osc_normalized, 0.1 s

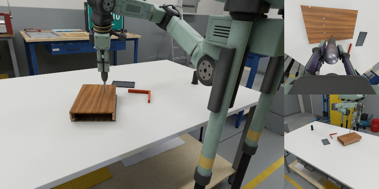R 554 282 244, 30 -15 -94, 82 -46 34, 33. Base. Camera -174 598 460, 75 -53 -40, -56 -83 5

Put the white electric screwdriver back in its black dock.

[0.029, -0.134, 0.005, 0.013, 0.025, 0.004, 0.75, 0.000, 0.000, 0.000]
